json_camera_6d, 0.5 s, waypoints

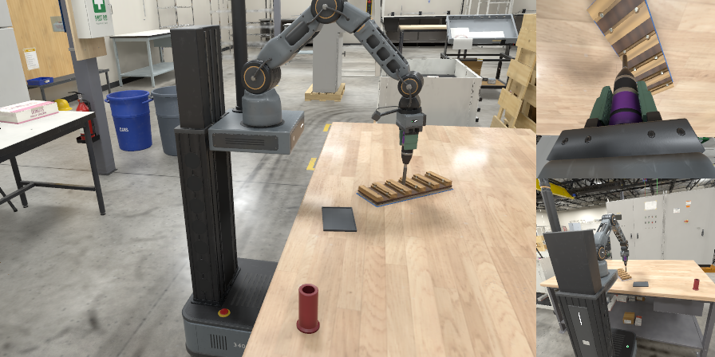R 445 -112 1353, 8 92 39, -2 -39 92, 36. Base. Camera 616, -3 -92 -38
{"arm": {"position": [0.445, -0.112, 1.353], "rotation": [-0.996, 0.085, 0.011, -0.023, -0.386, 0.922], "gripper": 0.036}, "base": [0.000, 0.000, 0.000]}

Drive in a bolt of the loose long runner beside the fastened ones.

{"arm": {"position": [0.488, -0.114, 1.361], "rotation": [-0.996, 0.085, 0.011, -0.023, -0.386, 0.922], "gripper": 0.025}, "base": [0.000, 0.000, 0.000]}
